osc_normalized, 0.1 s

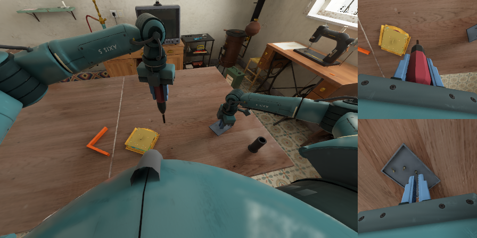R 448 -330 30, 0 1 -100, -98 17 0, 7. L 467 -15 280, 1 0 -100, -34 -94 -1, 33. Base. Camera 104 -15 579, 62 -12 -77, -20 -98 0

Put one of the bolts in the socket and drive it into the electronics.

[0.002, -0.001, -0.011, 0.000, 0.000, 0.000, 0.84, 0.000, 0.000, 0.000, 0.000, 0.000, 0.000, 1.00, 0.000, 0.000, 0.000]
